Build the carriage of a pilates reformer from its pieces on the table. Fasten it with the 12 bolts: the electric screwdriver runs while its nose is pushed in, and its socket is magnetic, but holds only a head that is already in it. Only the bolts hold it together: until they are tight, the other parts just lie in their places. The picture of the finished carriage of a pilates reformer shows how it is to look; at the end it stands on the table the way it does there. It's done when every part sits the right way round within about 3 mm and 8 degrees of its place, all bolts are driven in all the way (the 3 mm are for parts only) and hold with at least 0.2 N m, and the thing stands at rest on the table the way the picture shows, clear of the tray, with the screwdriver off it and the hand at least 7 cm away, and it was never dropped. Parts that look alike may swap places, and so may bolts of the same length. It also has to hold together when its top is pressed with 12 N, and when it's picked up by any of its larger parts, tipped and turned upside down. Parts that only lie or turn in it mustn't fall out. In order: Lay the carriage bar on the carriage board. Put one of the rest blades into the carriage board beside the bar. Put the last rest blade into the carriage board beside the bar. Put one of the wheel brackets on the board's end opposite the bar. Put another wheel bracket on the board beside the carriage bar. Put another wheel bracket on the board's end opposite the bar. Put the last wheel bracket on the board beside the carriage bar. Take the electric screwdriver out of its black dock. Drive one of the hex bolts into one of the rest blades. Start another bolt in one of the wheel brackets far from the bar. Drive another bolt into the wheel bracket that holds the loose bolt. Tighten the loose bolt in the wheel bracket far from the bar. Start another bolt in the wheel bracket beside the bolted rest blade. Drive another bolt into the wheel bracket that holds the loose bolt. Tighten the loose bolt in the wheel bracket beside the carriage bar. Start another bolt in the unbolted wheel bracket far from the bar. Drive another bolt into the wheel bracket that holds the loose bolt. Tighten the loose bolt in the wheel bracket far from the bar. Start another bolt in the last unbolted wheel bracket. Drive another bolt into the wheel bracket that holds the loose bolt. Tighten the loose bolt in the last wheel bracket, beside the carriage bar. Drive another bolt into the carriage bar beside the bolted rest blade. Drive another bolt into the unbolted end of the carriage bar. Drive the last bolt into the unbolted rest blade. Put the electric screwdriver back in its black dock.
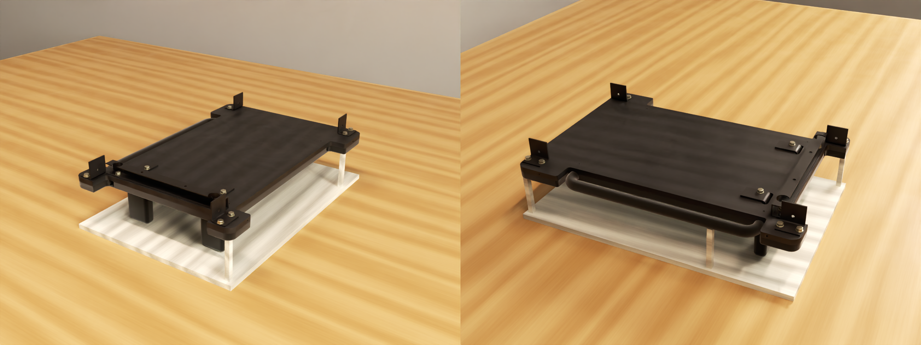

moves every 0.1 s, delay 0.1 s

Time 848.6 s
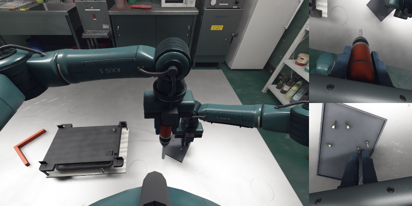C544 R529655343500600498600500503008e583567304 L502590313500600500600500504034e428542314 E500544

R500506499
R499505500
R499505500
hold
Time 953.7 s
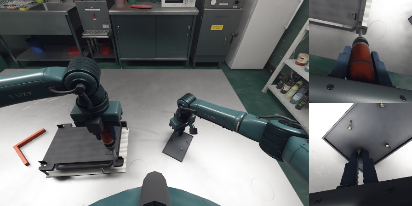C544 R525657358499600503415500447005e573580302 L459599315500600501600500504034e387550295 E500544

R501503500500500500497 L500502500
L500503500
L500504500
L500505500
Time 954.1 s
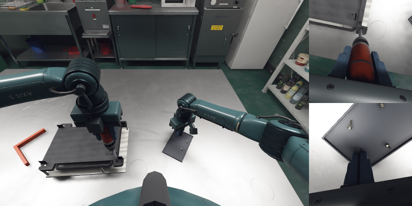C544 R525657358499600503416500446002e573580303 L459600315500600501600500504034e387550295 E500544

R501502500500500499507 L500505500
R501495499
R500487498500501500500 L500504500
R498480496497503503500
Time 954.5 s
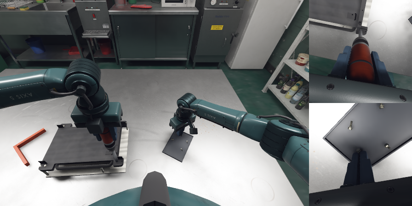C544 R525655358499600503415501447002e573579302 L459600315500600501600500504034e387550295 E500544

R495480491493507507500
R490485481486515513500
R484492470479523518500
R482495465474528520500
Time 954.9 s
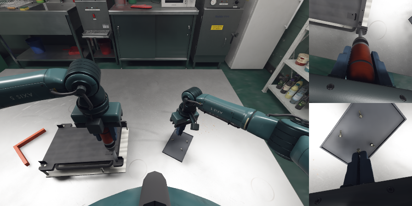C544 R521648349480597486408477469002e578579301 L459600315500600501600500504034e387550295 E500544

R481495464471530519500 L500504500
R481494466470530517500
R482493468468530516500
R484493470467530514500
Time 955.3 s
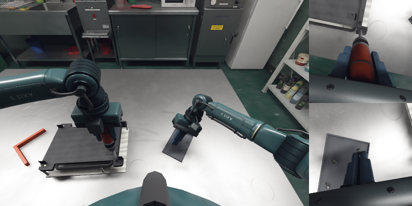C544 R512645335445575463416452527002e582587293 L459600315500600501600500504034e387550295 E500544

R486493471467530512500 L500503500
R485492471466529511500 L500501500
R485493472465528510500 L500499500
R485494476467525508500 L500499501
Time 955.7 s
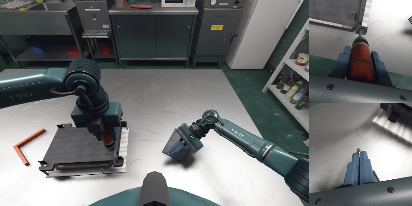C544 R506641322418544463447469579002e588596280 L459600315500600501600500504034e387550295 E500544

R488495480471522507500
R491496485478516505500
R494498490484511503500
R497499495492506502500 L500501500
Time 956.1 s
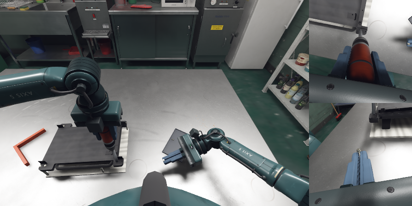C544 R502639316407527473471497596002e591600270 L459600315500600500600500504034e387550295 E500544

R500500498497502501500
R500500500
hold
hold
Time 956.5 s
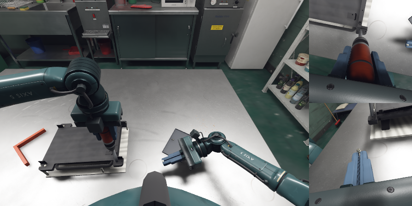C544 R502639315407525474473500596002e592600269 L459600315500600501600500504034e387550295 E500544

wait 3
L500501500500499500500
L500500501500497500500
L500500501500496500500
L500499500
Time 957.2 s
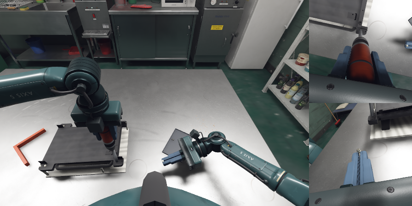C544 R502639315407525474473500596002e592600269 L459600315500600500600500508034e387550295 E500544

hold
L500498500
L500497500
hold
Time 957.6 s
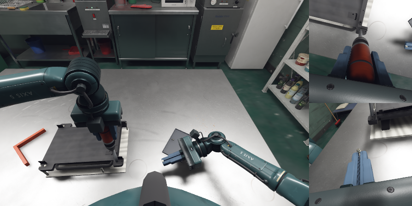C544 R502639315407525474473500596002e592600269 L459600315500600500600500508034e387550295 E500544

L500496500
L501495500
L501493500
L500489499500501500500
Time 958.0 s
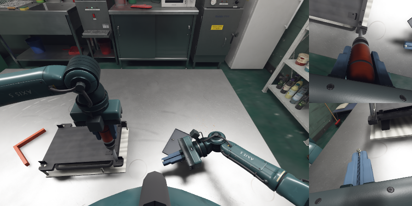C544 R502639315407525474473500596002e592600269 L459598315500600501600500508034e387549296 E500544

L500482500500502500500
L501474500500502500500
L511475501500502500500e510486509
Re500502499 L527484499500502500500
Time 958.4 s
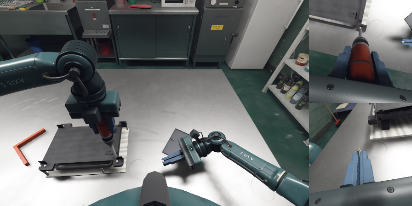C544 R502640315407525474473500596002e591600269 L461590315500600500600500505034e389546297 E500544

L540493499e534494525
L545500499
L548500500
L549503499
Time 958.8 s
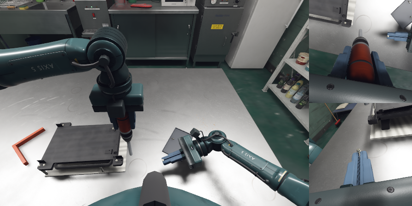C544 R502637315407525474473500596002e592600269 L480586315500600500600500504034e406542308 E500544

L548503499
L545502498
L537501497
L527500498
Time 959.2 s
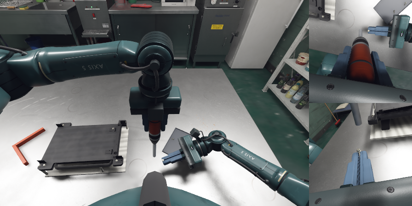C544 R502637315407525474473500596002e592600269 L497587314500600500600500504034e421542313 E500544

L516500499
hold
L501499500
hold
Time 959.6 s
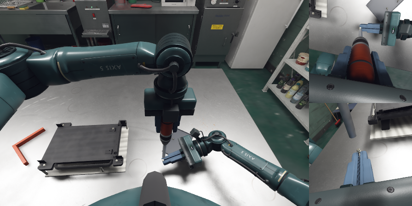C544 R502637315407525474473500596002e592600269 L503588314500600501600500504034e428542314 E500544

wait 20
L500502500
L500507500
L499511499
L499511499
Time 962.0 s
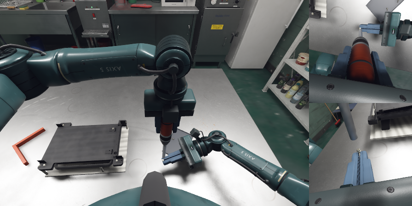C544 R502637315407525474473500596002e592600269 L503589314500600501600500504034e428543314 E500544

L499509500
L500506500
L501504499
L501503499
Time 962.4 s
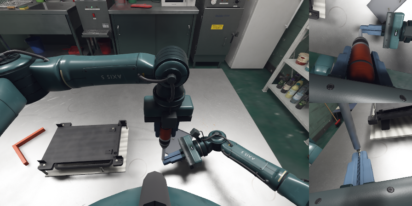C544 R502637315407525474473500596002e592600269 L503594314500600500600500504034e428545314 E500544

hold
R500499500
hold
hold
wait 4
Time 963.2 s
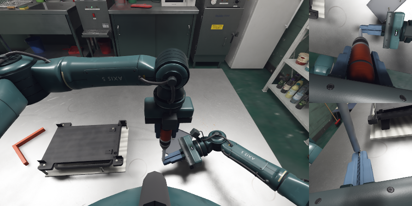C544 R502638315407526474473500596002e592600269 L503594314500600500600500504034e428545314 E500544

L499500501
hold
L499500501
L499500501
hold
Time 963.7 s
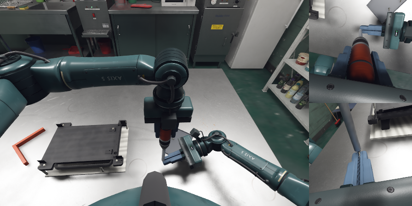C544 R502638315407526474473500596002e592600269 L502595314500600500600500504034e427545314 E500544

hold
hold
hold
L500500499
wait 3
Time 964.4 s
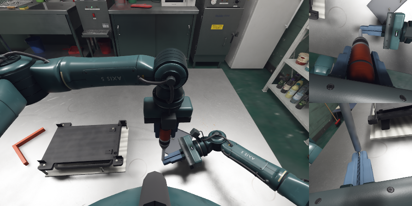C544 R502638315407526474473500596002e592600269 L502595314500600501600500504034e427545314 E500544

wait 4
L500501500
L500503499
L500505499
R500498500500500501500 L500505499
R500498500500500502500 L500505499
